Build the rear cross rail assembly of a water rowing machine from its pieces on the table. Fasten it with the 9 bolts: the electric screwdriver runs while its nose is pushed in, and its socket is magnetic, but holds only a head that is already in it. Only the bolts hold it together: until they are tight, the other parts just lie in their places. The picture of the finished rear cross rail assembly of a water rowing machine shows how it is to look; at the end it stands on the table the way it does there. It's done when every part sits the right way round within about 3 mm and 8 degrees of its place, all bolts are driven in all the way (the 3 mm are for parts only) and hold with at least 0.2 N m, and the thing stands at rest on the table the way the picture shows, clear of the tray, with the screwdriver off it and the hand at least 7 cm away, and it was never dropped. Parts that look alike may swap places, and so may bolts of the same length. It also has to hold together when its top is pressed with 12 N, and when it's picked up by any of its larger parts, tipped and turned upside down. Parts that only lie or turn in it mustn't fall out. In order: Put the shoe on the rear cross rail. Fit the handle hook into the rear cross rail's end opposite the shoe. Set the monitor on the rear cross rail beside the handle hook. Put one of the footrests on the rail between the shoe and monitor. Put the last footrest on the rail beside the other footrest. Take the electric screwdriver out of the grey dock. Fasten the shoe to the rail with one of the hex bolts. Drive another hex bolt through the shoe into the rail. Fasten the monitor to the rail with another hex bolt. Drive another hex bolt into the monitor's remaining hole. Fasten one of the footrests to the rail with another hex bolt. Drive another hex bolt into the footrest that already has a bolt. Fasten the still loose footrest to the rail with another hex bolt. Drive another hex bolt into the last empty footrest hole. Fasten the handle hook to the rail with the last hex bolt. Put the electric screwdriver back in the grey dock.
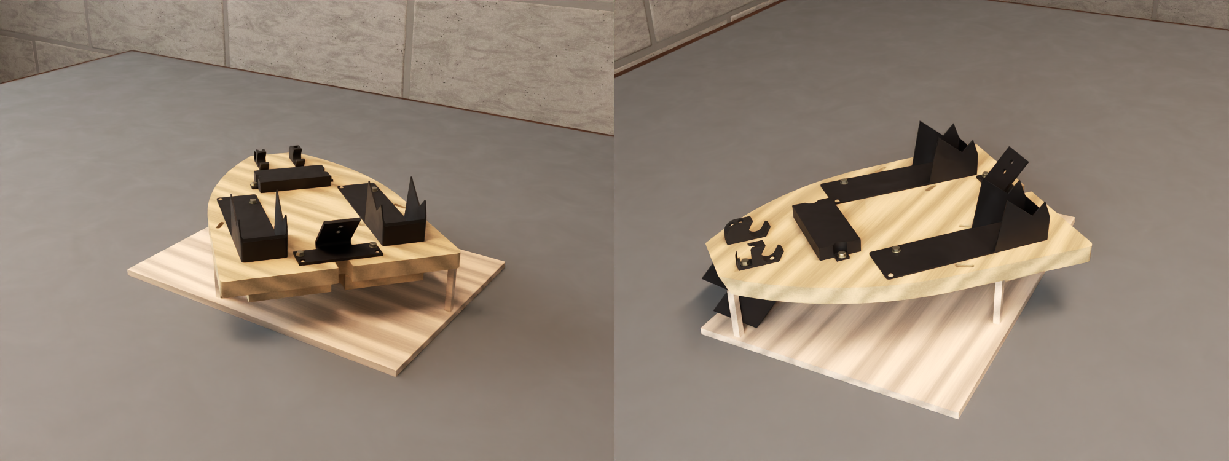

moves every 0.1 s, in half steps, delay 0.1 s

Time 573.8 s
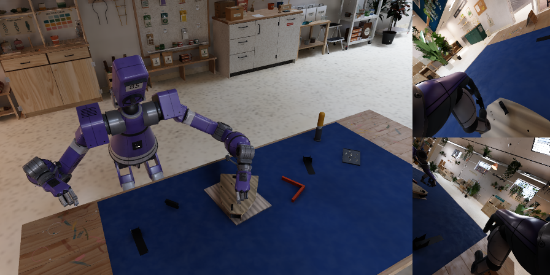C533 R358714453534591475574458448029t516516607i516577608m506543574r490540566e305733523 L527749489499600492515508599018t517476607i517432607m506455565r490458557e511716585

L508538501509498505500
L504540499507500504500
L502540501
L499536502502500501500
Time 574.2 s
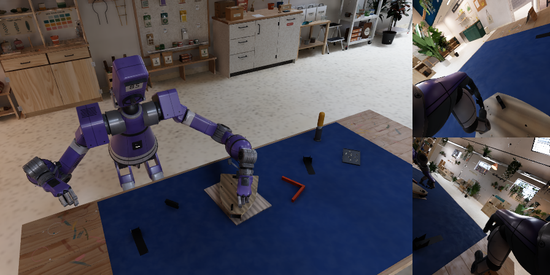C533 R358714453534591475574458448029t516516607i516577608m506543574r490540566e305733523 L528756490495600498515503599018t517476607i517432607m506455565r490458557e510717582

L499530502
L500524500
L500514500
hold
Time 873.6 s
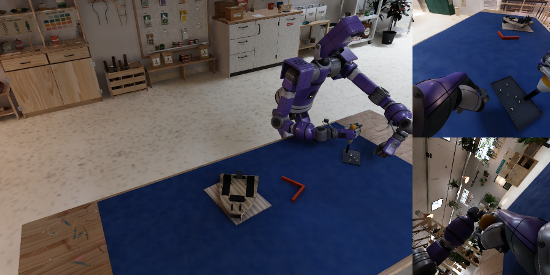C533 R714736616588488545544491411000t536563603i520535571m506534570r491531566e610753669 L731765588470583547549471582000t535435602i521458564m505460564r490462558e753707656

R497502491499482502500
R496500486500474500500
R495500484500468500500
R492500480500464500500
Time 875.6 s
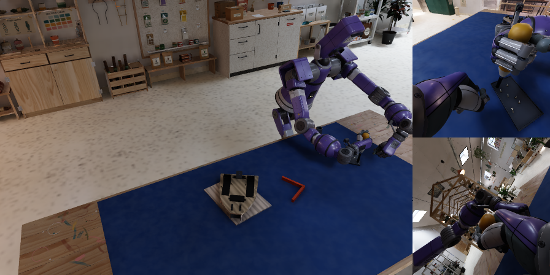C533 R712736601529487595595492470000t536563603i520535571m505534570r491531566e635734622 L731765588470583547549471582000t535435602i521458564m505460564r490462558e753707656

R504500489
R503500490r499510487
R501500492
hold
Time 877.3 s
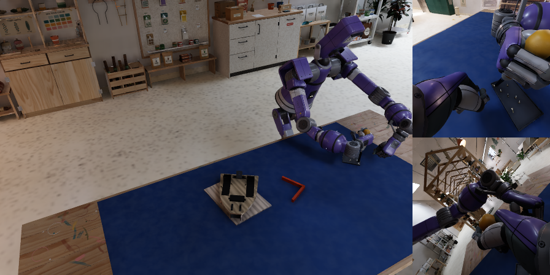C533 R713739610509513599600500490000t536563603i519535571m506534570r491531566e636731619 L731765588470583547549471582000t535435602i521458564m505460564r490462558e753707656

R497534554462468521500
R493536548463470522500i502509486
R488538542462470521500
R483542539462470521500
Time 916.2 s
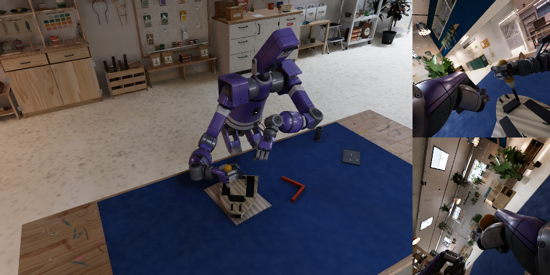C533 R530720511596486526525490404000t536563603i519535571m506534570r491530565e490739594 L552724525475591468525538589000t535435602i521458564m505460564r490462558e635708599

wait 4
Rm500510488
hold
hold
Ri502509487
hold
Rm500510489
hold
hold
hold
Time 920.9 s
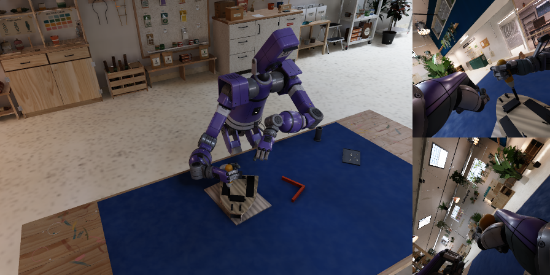C533 R530719511596488526525491404000t536563603i520535571m505534570r491531566e490739594 L552724525475592469525537589000t535435602i521458564m505460564r490462558e635707599

R504438501 L558502491521498494500
R518438508i501509486 L573510490528498492500
R549458518500498500500 L583516496532500494500
R577484527500496500500 L592520501533500494500
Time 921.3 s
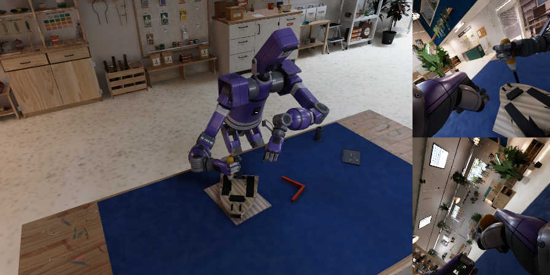C533 R533708512596488526525491404000t536563603i519535571m505534570r491531566e487737594 L565725525479597484526521594000t535435602i521458564m505460564r490462558e641700598

R592506534500494500500e520522521 L592520507535500497500
R599514537500494500500 L593520512534500500500
R601518537500494500500 L589520517532500504500e543492523
R601518537500496500500 L588522520531500508500
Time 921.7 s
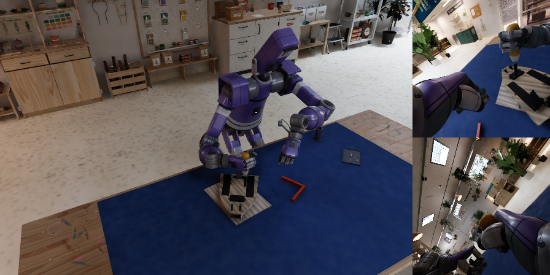C533 R552709519594487530529491405000t536563603i519535571m505534570r491531566e491741598 L584730527480598507526498597000t535435602i521458564m505460564r490462558e650697601

R603520540500496500500 L592524522528498511500
R598518541499494502500 L589528523525498514500
R596516540499494502500 L587530522522498518500
R598514541499494502500 L589532525520496521500
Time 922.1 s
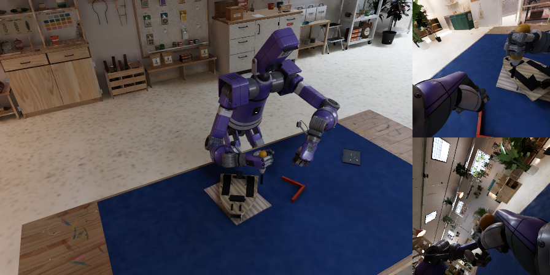C533 R573713528593487534533491406000t536563603i519535571m505534570r491531566e499746602 L602735533471592525526482595000t535435602i521458564m505460564r490462558e658698607

R603516540500496500500 L589532525516494522500
R603516540500496500500i502509487 L589534525511494523500
R603516540499494502500 L591544524507492523500
R601516537499494502500 L587548522505490525500
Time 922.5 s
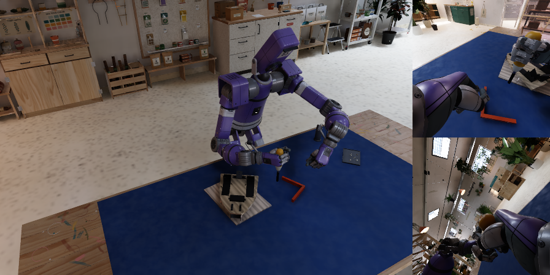C533 R594716536592486537536491407000t536563603i520535571m505534570r491531566e508750604 L620741538455583533526477594000t535435602i521458564m505460564r490462558e665704616

R601518537499496502500 L576544519501488521500
R597518538499496502500e546508502 L561536514499490516500
R585516536499496502500r499510487e528502492 L541524509498494512500
R566514530499496502500e516498489 L523514507500496506500
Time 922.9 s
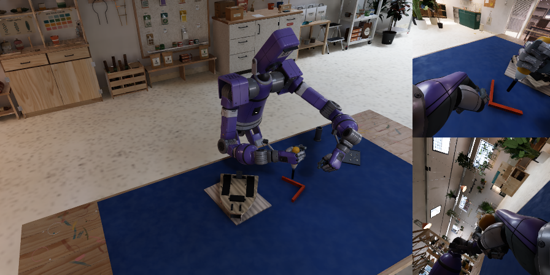C533 R615720545590486541540491409000t536563603i520535571m505534570r491531566e519752605 L634750542442576529522480595000t535435602i521458564m505460564r490462558e669710624

R546512519e509498490
R526508511m500510489e502498492
R511504504 L500500500
hold
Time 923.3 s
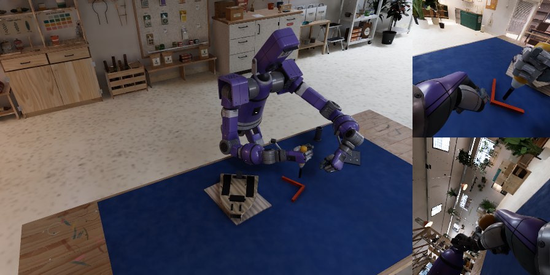C533 R623722548590486542541491409000t536563603i520535571m505534570r491531566e522752603 L636751543440575529521480596000t535435602i521458564m505460564r490462558e670711626

hold
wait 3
B500501500
B500504500
B500507500
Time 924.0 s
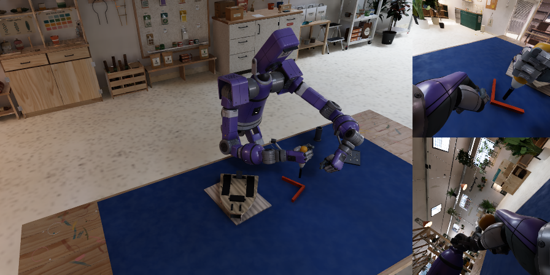C533 R623722548590487542541491409000t536563603i520535571m505534570r491531566e522752603 L636751543440575529521480596000t535435602i521458564m505460564r490462558e670711625

B500511500
B500514500
B500517500
B500519500
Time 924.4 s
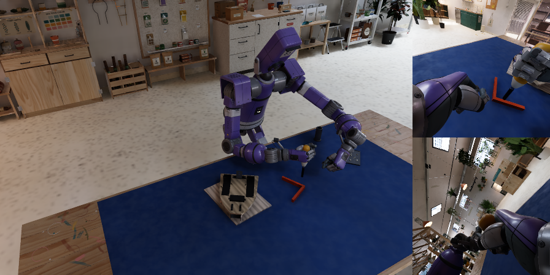C533 R628722551590487542541491409000t536563603i520535571m505534570r491531566e525752605 L641751545440575529521480596000t535435602i521458564m505460564r490462558e674711627

B500522500
B500525500
B500528500
B499529500
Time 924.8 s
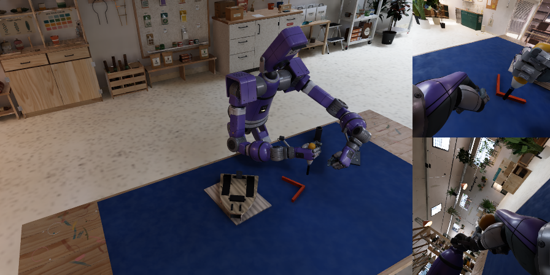C533 R636722555590487542541491409000t536563603i520535571m505534570r491531566e533752609 L649751549440575529521480596000t535435602i521458564m505460564r490462558e682711631

B499532500
B500533500
B500536500
B500537500
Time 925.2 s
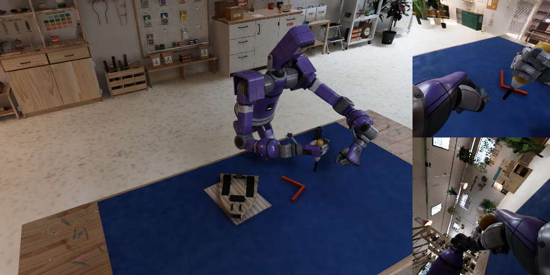C533 R648722561590487542541491409000t536563603i520535571m505534570r491531566e545752615 L661751555440575529521480596000t535435602i521458564m505460564r490462558e693711637

B500539500
Rm500509488 B500539500
B500540500
L500500500 B500540500
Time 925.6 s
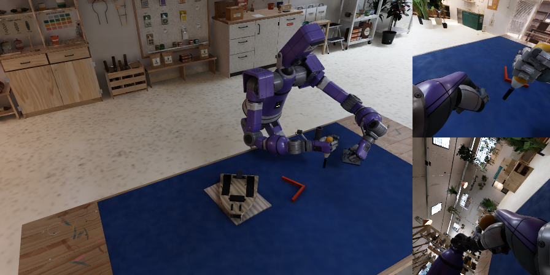C533 R663722568590487542541491409000t536563603i520535571m505534570r491531566e559752622 L676751562440575529521480596000t535435602i521458564m505460564r490462558e708711644

B500542500
B499541500
B499542499
B500542499
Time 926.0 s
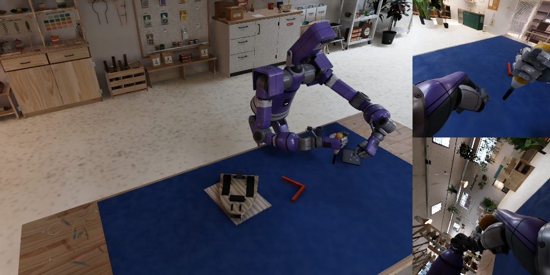C533 R678722576590487542541491409000t536563603i520535571m505534570r491531566e574752629 L691751570440575529521480596000t535435602i521458564m505460564r490462558e723711652

B500541500
B500540500
B500538500
B500537500
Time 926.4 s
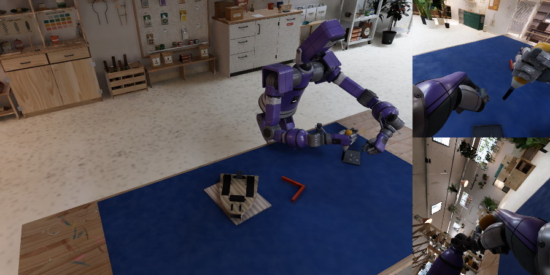C533 R693722583590487542541491409000t536563603i520535571m505534570r491531566e590752637 L706751577440575529521480596000t535435602i521458564m505460564r490462558e738711659

B499535500
B499533500
B500531500
B500530500
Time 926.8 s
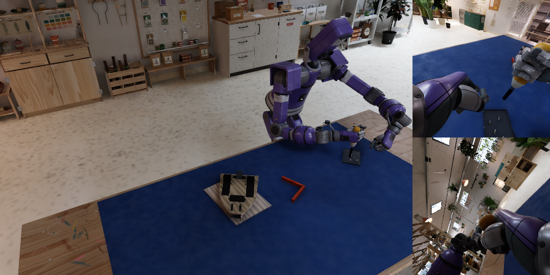C533 R706722590590487542541491409000t536563603i520535571m505534570r491531566e603752644 L719751584440575529521480596000t535435602i521458564m505460564r490462558e751711666

B500527500
Rm500510489 B500525500
B500522500
B500519500
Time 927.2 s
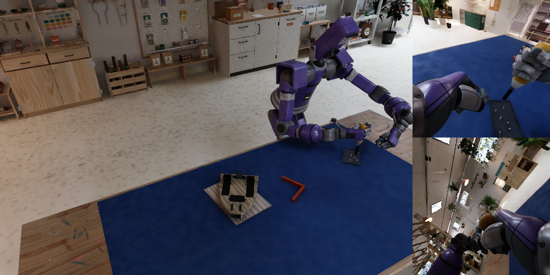C533 R716722595590487542541491409000t536563603i520535571m505534570r491531566e613752649 L729751589440575529521480596000t535435602i521458564m505460564r490462558e761711671

B500515500
B500513500
B500510500
B500507500
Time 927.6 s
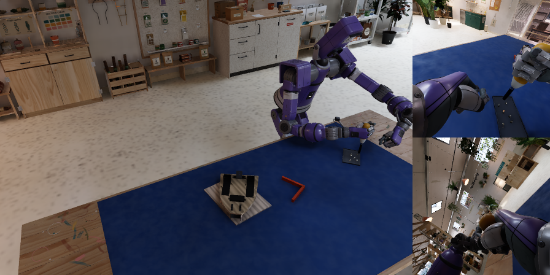C533 R721722597590487542541491409000t536563603i520535571m505534570r491531566e619752652 L734751592440575529521480596000t535435602i521458564m505460564r490462558e767711674

hold
hold
hold
hold
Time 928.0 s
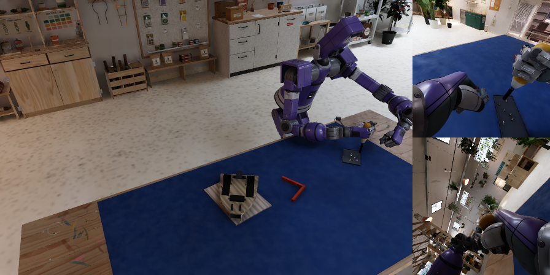C533 R722722598590487542541491409000t536563603i520535571m505534570r491531566e621752653 L735751592440575529521480596000t535435602i521458564m505460564r490462558e769711675

hold
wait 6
L500502500
L500516500
L500532500
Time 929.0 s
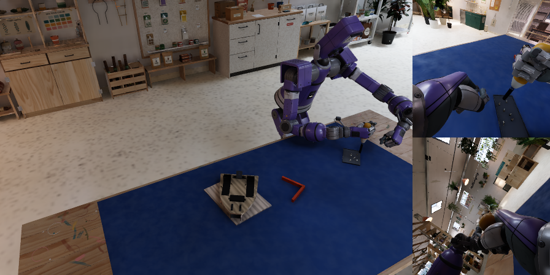C533 R723722598590487542541491409000t536563603i520535571m505534570r491531566e621752653 L735751592440575529521480596000t535435602i521458564m505460564r490462558e769711675

L499550502
Rm500509488 L499562502
L497562501
L498556499
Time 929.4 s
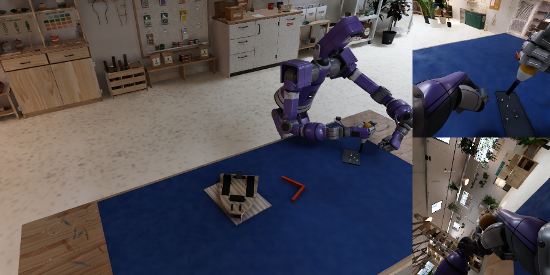C533 R723722598590487542541491409000t536563603i520535571m505534570r491531566e621752653 L735760592440574529521480596000t535435602i521458564m505460564r490462558e766715675

L500544500
L500532500
hold
L500504500
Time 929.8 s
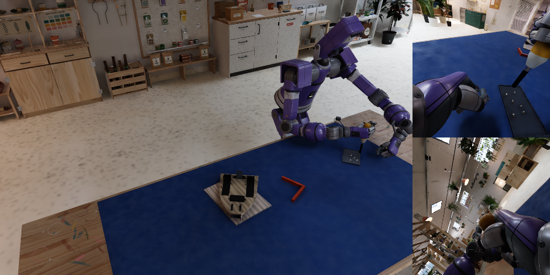C533 R723722598590487542541491409000t536563603i520535571m505534570r491531566e621752653 L735770592440574529521480596000t535435602i521458564m505460564r490462558e763718673

hold
hold
hold
hold
hold
hold
hold
hold
hold
hold
hold
Rm500510489
hold
hold
hold
hold
hold
hold
hold
hold
hold
hold
Ri502509486
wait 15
Ri502509487m500509488
hold
hold
hold
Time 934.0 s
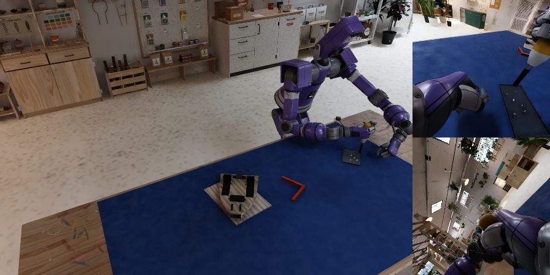C533 R723722598590487542541491409000t536563603i520535571m505534570r491531566e621752653 L735770592440575529521480596000t535435602i521458564m505460564r490462558e763718673

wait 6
R500498500
R498492499499502502500
R496484499499504502500
R489496496499514502500
R480516491499524502500
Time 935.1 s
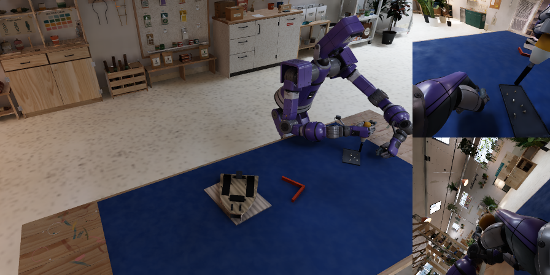C533 R722720598591487540539491408000t536563603i520535571m505534570r491531566e620752652 L735770592440575529521480596000t535435602i521458564m505460564r490462558e763718673

R470536490499532502500e472508546
R466540489499536502500e468506546
R469536492499532502500
R477526493499524502500e489504534
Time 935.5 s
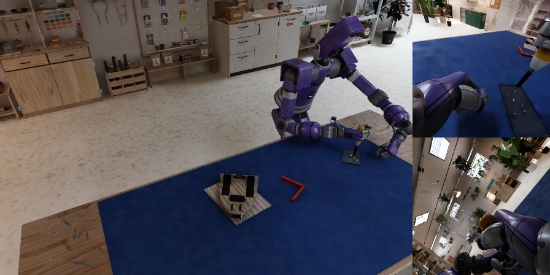C533 R716728595598488518517491402000t536563603i520535571m505534570r491531566e615753660 L735771592440575529521480596000t535435602i521458564m505460564r490462558e763718673

R489514496499514502500
hold
Rm501510489
hold
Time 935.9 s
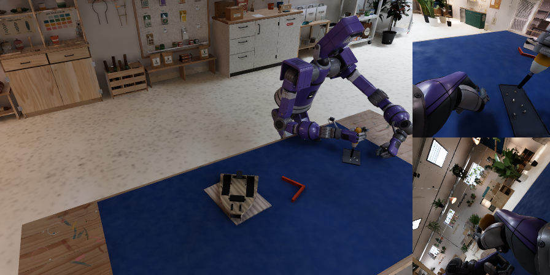C533 R714730594599488510509491401000t536563603i520535571m506534570r491531566e614754665 L735770592440575529521480596000t535435602i521458564m505460564r490462558e763718673

hold
R498500499
hold
Rm500510489
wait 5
Rm499509489
hold
hold
hold
hold
Ri501509486
hold
Rm500509488
hold
hold
hold
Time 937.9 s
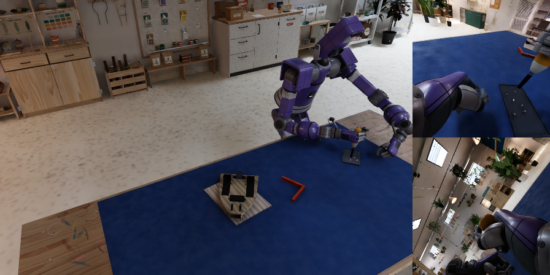C533 R714730594599488510509491401000t536563603i519535571m506534570r491531566e614754665 L735770592440575529521480596000t535435602i521458564m505460564r490462558e763718673

Rm501510489
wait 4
R500502500
R502506501i502509487
R502510501r500510488
R502512501
R502514501502500501500
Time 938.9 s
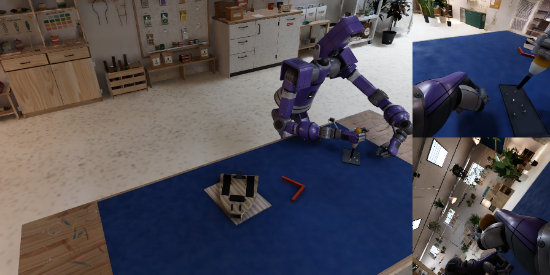C533 R714731594599488510509491401000t536563603i520535571m506534570r491531566e613753664 L735770592440575529521480596000t535435602i521458564m505460564r490462558e763718673

R500514500m500509488
R500512500e498500499
R500510500
R501510503
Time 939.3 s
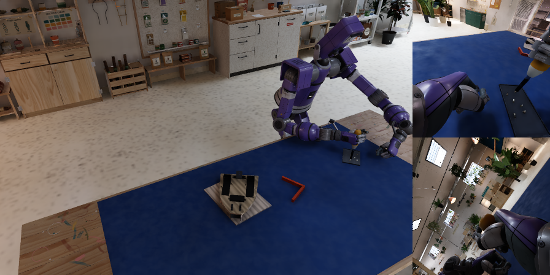C533 R714734594599488510509492401000t536563603i520535571m506534570r491531566e611753663 L735771592440575529521480596000t535435602i521458564m505460564r490462558e763719673

R499508502r499510487 L500500500
R500508500
R498508499499500502500
R500508500m499510489
